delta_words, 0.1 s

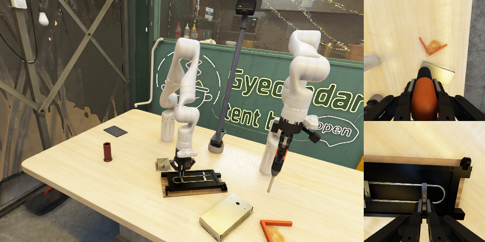R 52 659 832, 0 100 0, -97 0 -24, 7. L 397 398 645, 1 100 1, -50 1 -86, 35. Camera 1484, 3 42 91, 100 -8 0

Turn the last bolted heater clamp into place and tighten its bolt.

R down 1 close 7 L up 1 close 9
